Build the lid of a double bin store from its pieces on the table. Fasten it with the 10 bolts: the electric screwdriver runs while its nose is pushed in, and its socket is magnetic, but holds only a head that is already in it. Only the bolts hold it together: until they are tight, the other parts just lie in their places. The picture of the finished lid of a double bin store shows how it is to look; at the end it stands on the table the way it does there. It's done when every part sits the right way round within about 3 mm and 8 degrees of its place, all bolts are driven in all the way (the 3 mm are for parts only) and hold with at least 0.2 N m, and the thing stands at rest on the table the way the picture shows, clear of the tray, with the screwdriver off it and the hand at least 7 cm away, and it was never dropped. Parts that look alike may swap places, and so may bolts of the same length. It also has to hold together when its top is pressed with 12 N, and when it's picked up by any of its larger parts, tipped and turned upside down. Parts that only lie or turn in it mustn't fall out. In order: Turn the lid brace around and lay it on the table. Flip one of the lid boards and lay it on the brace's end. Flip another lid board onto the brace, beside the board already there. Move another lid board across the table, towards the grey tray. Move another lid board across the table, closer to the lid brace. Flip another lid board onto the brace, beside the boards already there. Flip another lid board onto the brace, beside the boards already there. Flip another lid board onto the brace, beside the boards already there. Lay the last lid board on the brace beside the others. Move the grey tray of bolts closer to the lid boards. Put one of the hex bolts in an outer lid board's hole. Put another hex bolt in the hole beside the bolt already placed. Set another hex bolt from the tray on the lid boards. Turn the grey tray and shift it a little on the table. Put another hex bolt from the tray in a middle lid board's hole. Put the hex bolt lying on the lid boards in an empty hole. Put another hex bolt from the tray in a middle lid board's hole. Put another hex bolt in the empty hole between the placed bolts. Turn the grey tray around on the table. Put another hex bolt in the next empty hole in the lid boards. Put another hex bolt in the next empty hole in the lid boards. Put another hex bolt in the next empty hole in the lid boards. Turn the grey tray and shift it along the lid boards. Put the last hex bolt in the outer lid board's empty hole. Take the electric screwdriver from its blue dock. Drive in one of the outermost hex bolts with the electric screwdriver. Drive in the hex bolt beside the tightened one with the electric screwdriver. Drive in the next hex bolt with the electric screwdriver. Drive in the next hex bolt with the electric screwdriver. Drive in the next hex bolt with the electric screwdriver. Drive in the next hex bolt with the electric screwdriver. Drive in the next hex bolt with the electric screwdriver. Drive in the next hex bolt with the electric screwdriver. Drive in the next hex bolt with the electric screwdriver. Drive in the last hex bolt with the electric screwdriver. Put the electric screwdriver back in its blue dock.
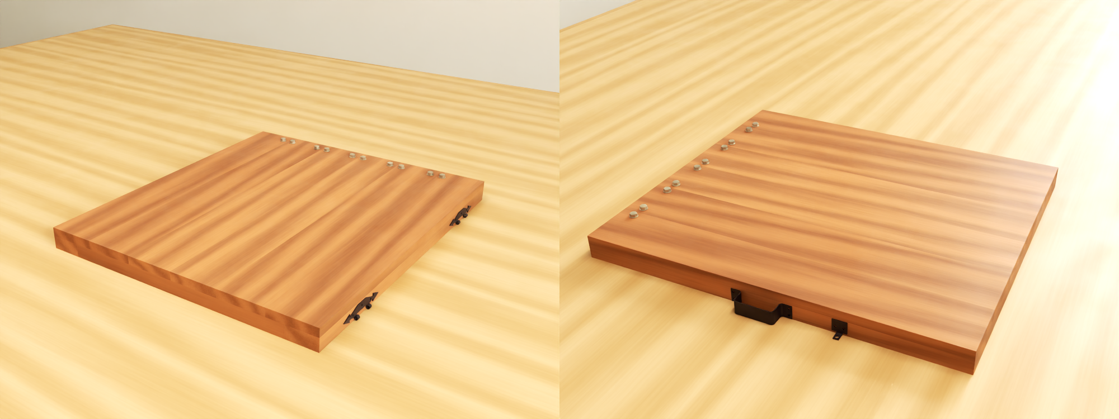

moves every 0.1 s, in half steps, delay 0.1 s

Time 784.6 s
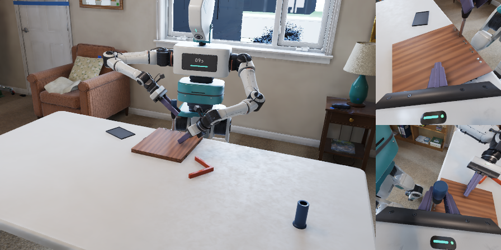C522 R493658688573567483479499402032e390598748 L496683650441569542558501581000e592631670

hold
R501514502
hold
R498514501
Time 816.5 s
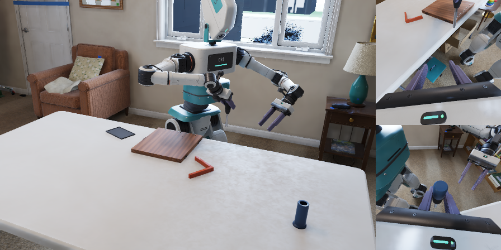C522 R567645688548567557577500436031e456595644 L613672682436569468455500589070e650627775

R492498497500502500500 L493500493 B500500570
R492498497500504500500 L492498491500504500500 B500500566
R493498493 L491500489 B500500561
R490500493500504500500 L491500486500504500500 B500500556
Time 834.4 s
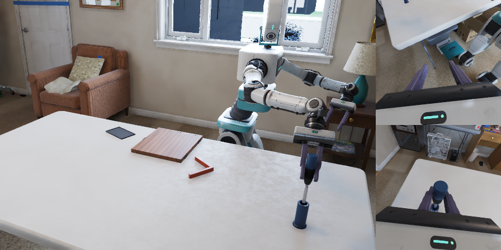C522 R605643489477567429405500531031e575599597 L705672685449569449429500571070e702626784

R502550504
R500542502
R498536500
R500532500
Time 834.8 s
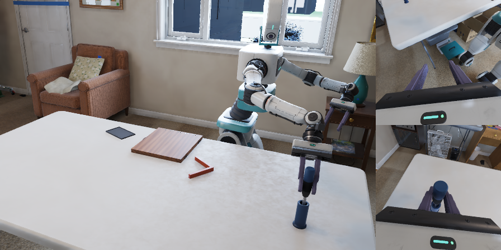C522 R606653489477567429405500530031e576601597 L705672685449569449429500571070e702626784

R500530500
R500522502
R498516502
R500510502
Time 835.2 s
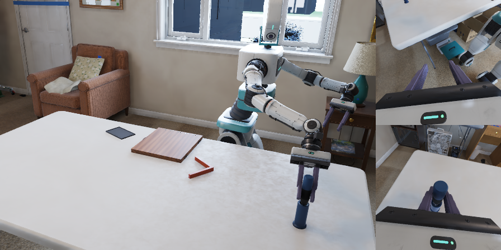C522 R606660489477567429405500530031e577602597 L705672685449569449429500571070e702626784

R500506500500500500540
R500502498500500500540
R500502498500500500540
R500502498500500500540
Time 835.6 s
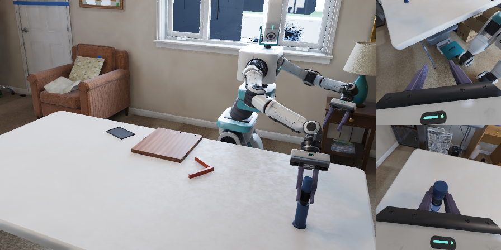C522 R606661490477567430405500530031e577603597 L705672685449569449429500571070e702626784

R500502500500500500538
hold
hold
hold
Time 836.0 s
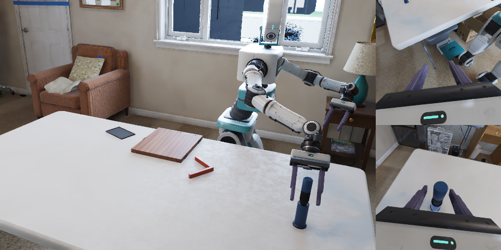C522 R606661489478567429405500530080e577603597 L705672685449569449429500571070e702626784

hold
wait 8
R500496504
R503490508
R506480517
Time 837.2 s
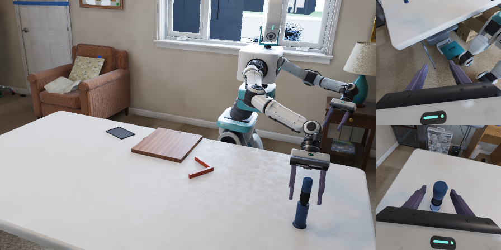C522 R606660490477567429405500530080e576602597 L705672685449569449429500571070e702626784

R509470529
R510462539
R513460545
R515462543
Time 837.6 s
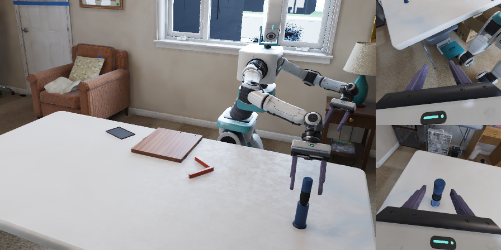C522 R608654497478567429405500530080e571599598 L705672685449569449429500571070e702626784

R516466538
R513476531
R508484519
R503492508
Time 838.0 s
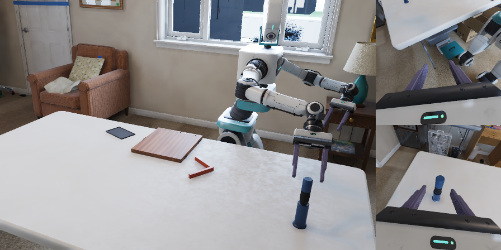C522 R611647505478567429405500530080e567596599 L705672685449569449429500571070e702626784

R500498502
hold
hold
hold
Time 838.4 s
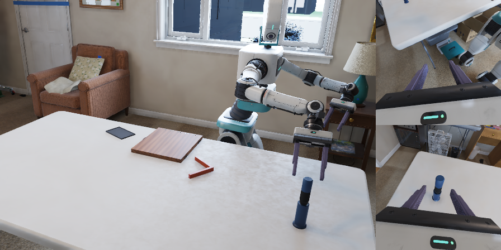C522 R611646506477567429405500530080e566596599 L705672685449569449429500571070e702626784

hold
hold
hold
hold
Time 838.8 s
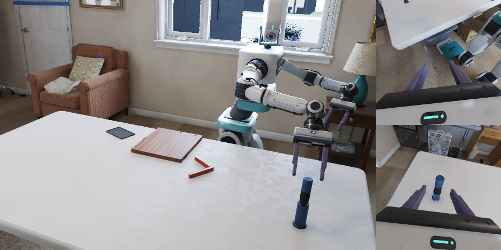C522 R611647506477567429405500530080e566596599 L705672685449569449429500571070e702626784

done
